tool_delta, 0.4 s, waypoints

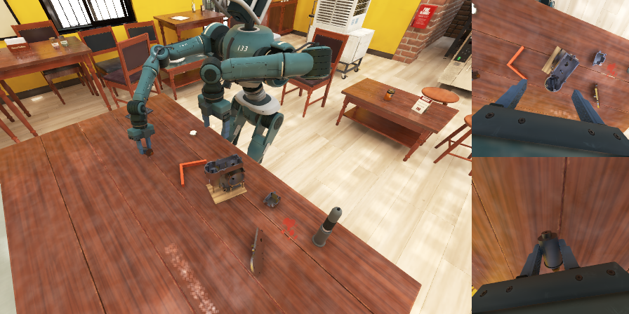R -439 700 765, -1 96 -27, 54 23 81, 34. L -68 456 612, 1 100 0, 73 -1 -68, 89. Base. Camera 766, 0 70 72, 100 -1 0

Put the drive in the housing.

R436525446503454511490 L509414488501500487445 B500500500
